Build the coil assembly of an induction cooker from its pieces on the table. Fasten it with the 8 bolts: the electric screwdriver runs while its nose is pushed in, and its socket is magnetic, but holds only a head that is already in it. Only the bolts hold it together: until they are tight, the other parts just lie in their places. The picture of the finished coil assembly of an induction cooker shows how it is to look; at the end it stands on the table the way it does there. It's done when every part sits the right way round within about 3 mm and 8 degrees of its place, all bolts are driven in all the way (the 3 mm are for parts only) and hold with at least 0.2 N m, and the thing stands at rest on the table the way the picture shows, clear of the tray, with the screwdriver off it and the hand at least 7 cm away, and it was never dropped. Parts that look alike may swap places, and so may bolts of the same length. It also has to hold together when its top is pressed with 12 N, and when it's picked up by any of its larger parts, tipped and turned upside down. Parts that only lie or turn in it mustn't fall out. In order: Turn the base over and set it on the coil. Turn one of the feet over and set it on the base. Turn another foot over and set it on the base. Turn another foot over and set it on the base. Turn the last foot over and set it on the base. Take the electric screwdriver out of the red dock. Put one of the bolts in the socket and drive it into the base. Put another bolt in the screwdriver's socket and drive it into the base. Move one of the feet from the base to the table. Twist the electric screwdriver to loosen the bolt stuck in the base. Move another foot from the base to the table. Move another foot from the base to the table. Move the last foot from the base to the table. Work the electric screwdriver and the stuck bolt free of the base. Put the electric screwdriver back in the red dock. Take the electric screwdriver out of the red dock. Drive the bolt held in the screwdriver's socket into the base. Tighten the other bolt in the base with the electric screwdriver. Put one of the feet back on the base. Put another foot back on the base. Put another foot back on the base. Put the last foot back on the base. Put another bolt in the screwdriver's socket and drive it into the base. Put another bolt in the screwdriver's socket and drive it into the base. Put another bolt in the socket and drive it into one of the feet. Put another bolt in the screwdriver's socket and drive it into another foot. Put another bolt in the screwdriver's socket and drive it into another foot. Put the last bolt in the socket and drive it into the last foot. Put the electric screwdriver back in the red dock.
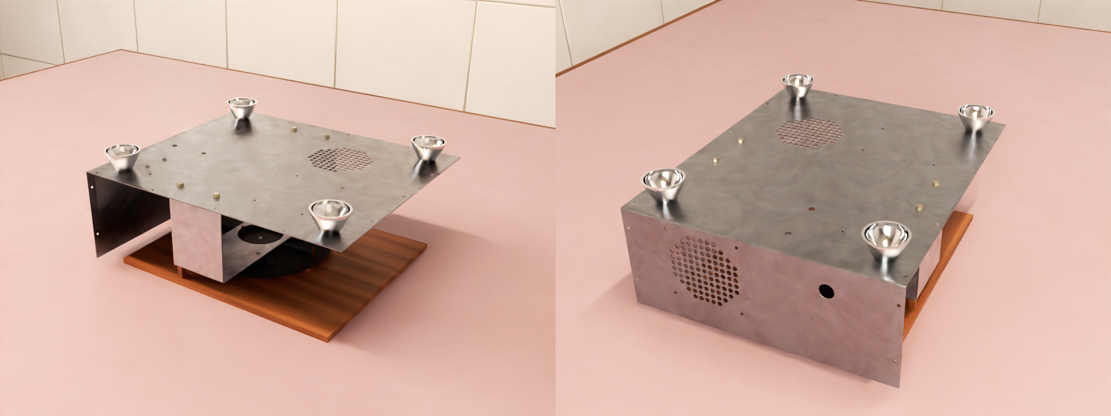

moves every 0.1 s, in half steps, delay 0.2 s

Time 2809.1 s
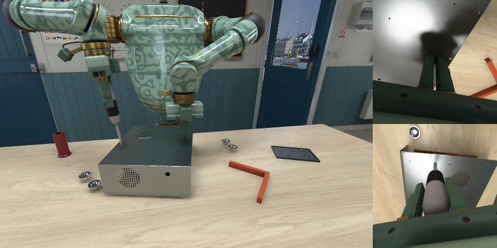C521 R448532370508600502472500596036e379468401 L499566380500600499599500516006e555478413

hold
hold
hold
hold
hold
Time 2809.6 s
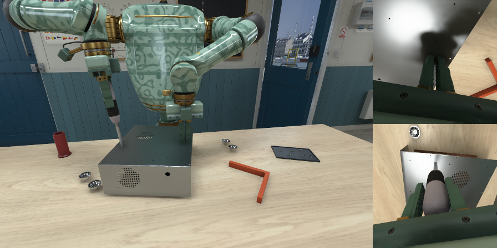C521 R448532370508600502472500596036e379468401 L499566380500600499599500516006e555478413

hold
R501500497502496499500
R501500497502488499500
R503500498500480500500
R503500498500478500500
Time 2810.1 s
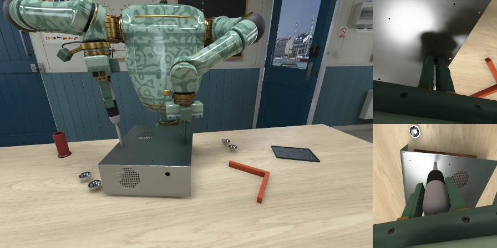C521 R448532370508600503468500595036e379468401 L500566380500600499599500516006e555478413

R502500496502478499500
R501500497500478500500
R501500497500478500500
R502500496500478500500
R502500496500482500500
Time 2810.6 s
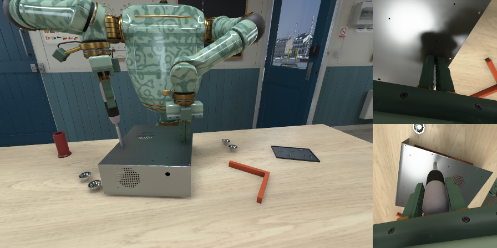C521 R448532370508600505449500586036e380467400 L500566380500600499599500516006e555478413

hold
R502500499500498500500
hold
hold
hold
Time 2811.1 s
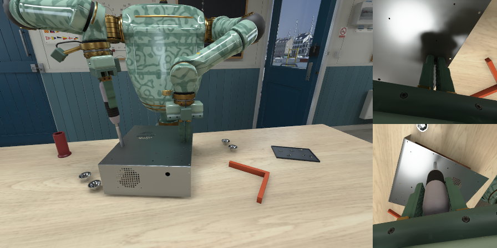C521 R448532369508600505442500581036e381467400 L500566380500600499599500516006e555478413

hold
hold
hold
hold
hold
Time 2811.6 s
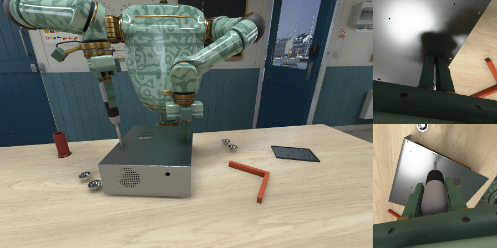C521 R448532369508600505442500581036e381467400 L500566380500600499599500516006e555478413

hold
hold
hold
hold
hold
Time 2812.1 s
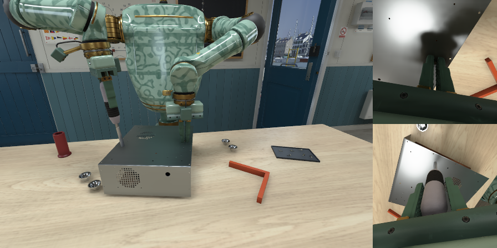C521 R448532369508600505442500581036e381467400 L500566380500600499599500516006e555478413

hold
hold
hold
hold
hold
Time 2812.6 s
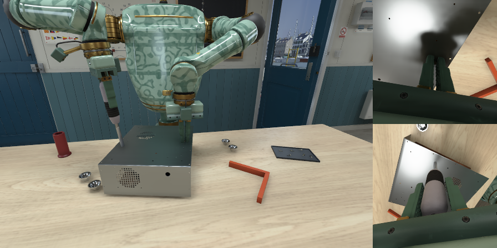C521 R448532369508600505442500581036e381467400 L500566380500600500599500516006e555478413

hold
hold
hold
hold
hold
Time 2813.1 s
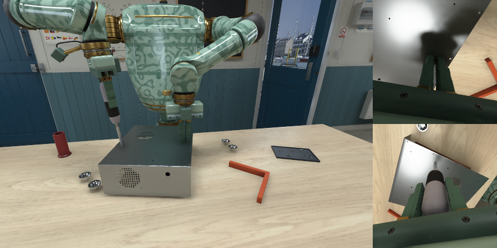C521 R448532369508600505442500581036e381467400 L499566380500600500599500516006e555478413

hold
hold
hold
hold
hold
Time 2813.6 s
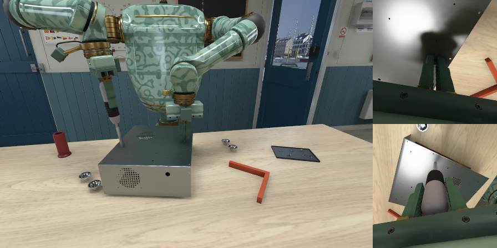C521 R448532369508600505442500581036e381467400 L499566380500600499599500516006e555478413

hold
hold
hold
hold
hold
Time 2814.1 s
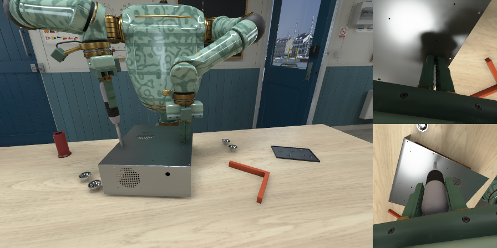C521 R448532369508600505442500581036e381467400 L499566380500600499599500516006e555478413

hold
hold
hold
hold
hold
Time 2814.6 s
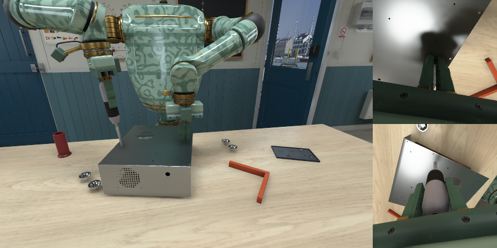C521 R448532369508600505442500581036e381467400 L499566380500600499599500516006e555478413

hold
R502500499500500500520
hold
hold
hold
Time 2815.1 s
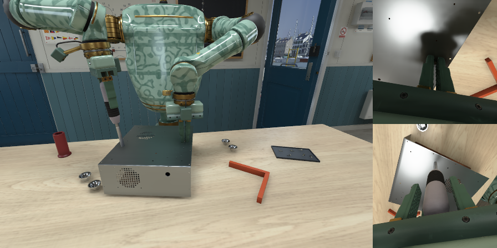C521 R448532369508600505442500581056e381467400 L499566380500600499599500516006e555478413

hold
R499504498502500499500
R499506498
R502506499502500499500
hold
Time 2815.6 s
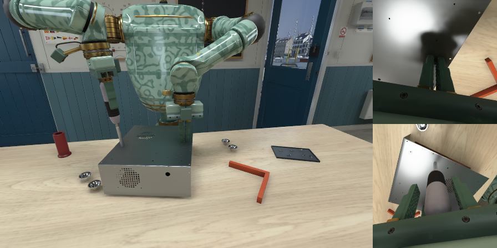C521 R448532369508599506442500581056e381467400 L499566380500600499599500516006e555478413

hold
hold
hold
hold
hold
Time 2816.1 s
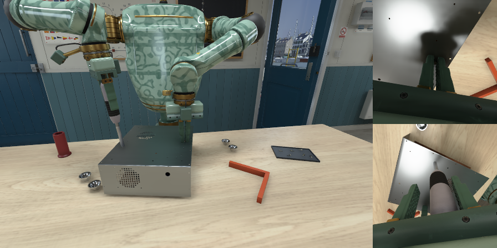C521 R448533369508599507442500581056e381468400 L499566380500600500599500516006e555478413

hold
hold
R499500498501510502500
R499500498504524502500
R500500500504532502500
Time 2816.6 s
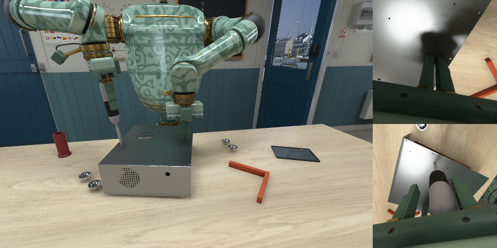C521 R448533369508599506444499583056e381468400 L500566380500600499599500516006e555478413

R500502500503534501500
R499502498504534502500
R499500498504534502500
R502500499502534503500
R501500502502534503500
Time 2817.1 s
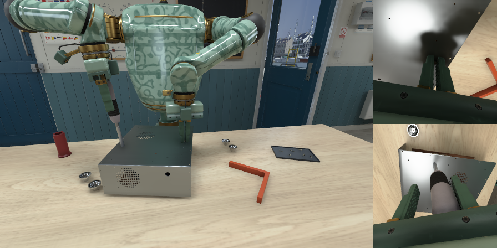C521 R448533369508599507474495596056e381469400 L500566380500600499599500516006e555478413

R502502499503534501500
R501502497503534501500
R499502498504534502500
R500502500504534502500
R502500499504534502500
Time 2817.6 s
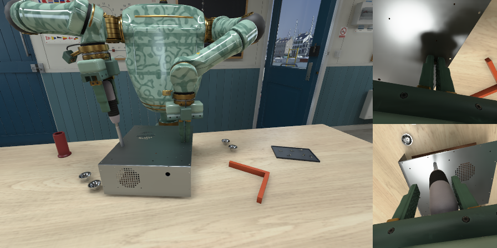C521 R448533369509599507507492599056e380470400 L499566380500600500599500516006e555478413

R502500499502534503500
R503500501502534503500
R503500501504534502500
R502500499504534502500
R502502499504534502500
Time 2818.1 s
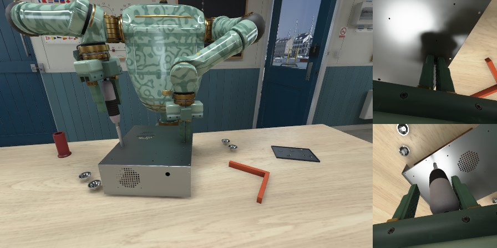C521 R448533369508599507543490590056e380472400 L500566380500600499599500516006e555478413

R500502500501534502500
R499500498501534502500
R499500498504534502500
R502500499504534502500
R502500499504534502500
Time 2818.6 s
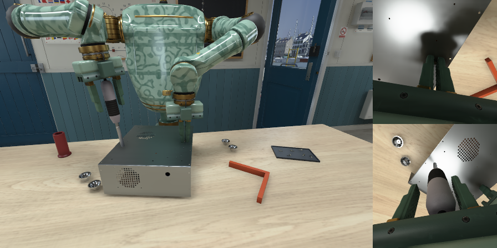C521 R448533369509599507568489573056e380473401 L500566380500600499599500516006e555478413

R500500500504534502500
R500500500502534503500
R500500500502534503500
R502500499503534501500
R502500499503534501500
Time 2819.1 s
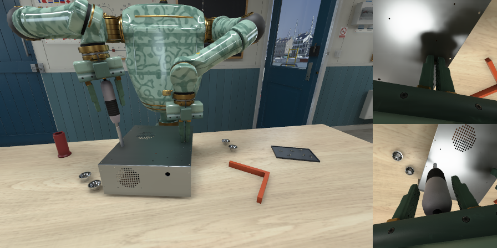C521 R448533370509599507590489543056e380475401 L500566380500600499599500516006e555478413

R502500499504534502500e500514500
R502500499504536502500
R502500499502526503500
R500500500501510502500
hold
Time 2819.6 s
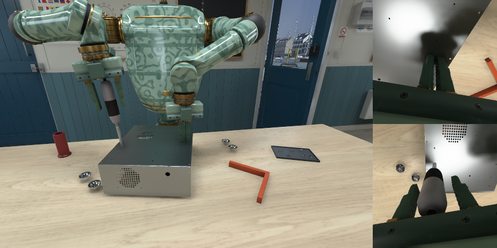C521 R448533370509599507598490517056e380477401 L500566380500600499599500516006e556478413

hold
hold
hold
hold
hold
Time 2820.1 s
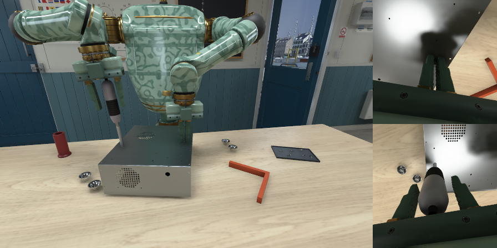C521 R448533370509599507598490516056e380477401 L499566380500600499599500516006e556479413

hold
L507518503
L505520501
hold
L505522501
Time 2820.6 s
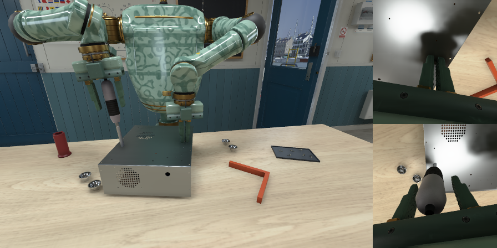C521 R448533370509599507598490516056e380477401 L500566380500600499599500516006e556479413

hold
hold
hold
hold
hold
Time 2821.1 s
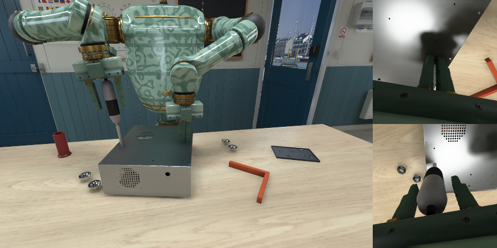C521 R448533370509599507598490516056e380477401 L500566380500600499599500516006e555479413

hold
hold
hold
hold
hold
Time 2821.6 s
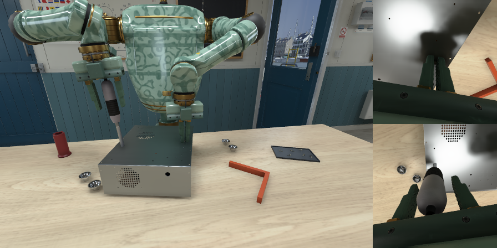C521 R448533370509599507598490516056e380477401 L500566380500600499599500516006e555479413

hold
hold
hold
hold
hold
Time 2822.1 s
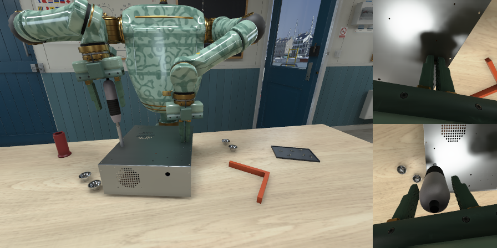C521 R448533370509599507598490516056e380477401 L500566380500600499599500516006e556479413

hold
hold
hold
hold
hold
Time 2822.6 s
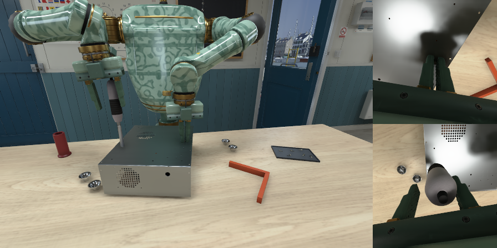C521 R448533370509599507598490516056e380477401 L500566380500600499599500516006e556479413

hold
hold
hold
hold
hold
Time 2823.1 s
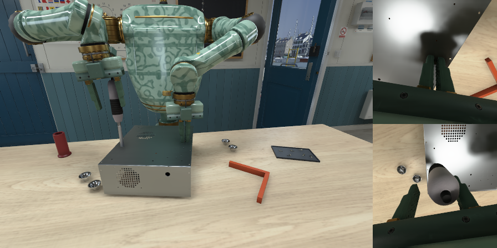C521 R448533370509599507598490516056e380477401 L500566380500600499599500516006e556479413

hold
hold
hold
hold
hold
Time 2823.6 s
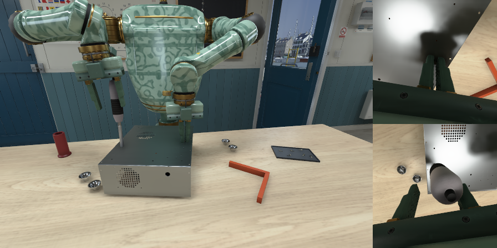C521 R448533370509599507598490516056e380477401 L500566380500600499599500516006e556479413

hold
hold
hold
hold
hold
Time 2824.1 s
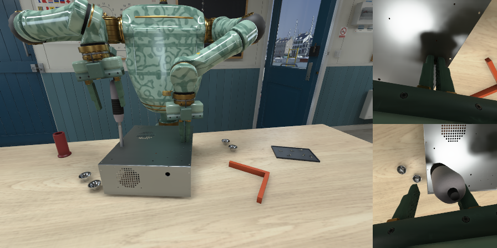C521 R448533370509599507598490516056e380477401 L500566380500600499599500516006e556479413

hold
hold
hold
R503500501496500500500
R502500503493502500500
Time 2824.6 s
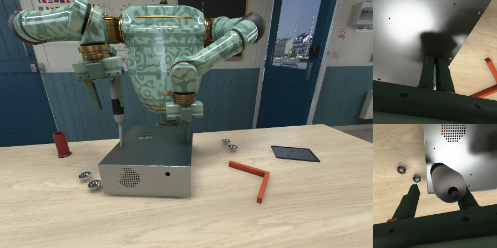C521 R448533370509599507598490516056e380477401 L500566380500600499599500516006e556479413

R500502507491502501500
R499502510488502500500
R501500509490500499500
R500500507493500500500
hold
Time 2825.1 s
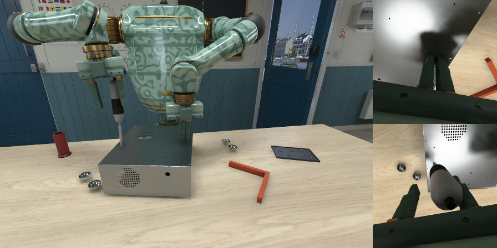C521 R448533372509600498598491516056e377478403 L500566380500600499599500516006e556479413

R502502499498500501460
R503502498500500500460
R502500499500500500460
R501500497500500500469
hold
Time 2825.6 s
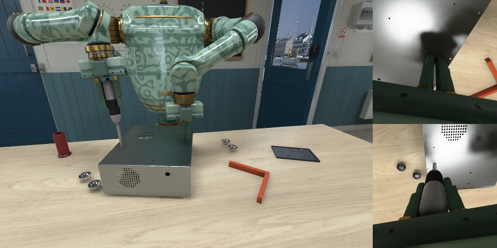C521 R448533373509600495598492516030e376478403 L500566380500600500599500516006e555479413

hold
hold
R500500500
hold
hold
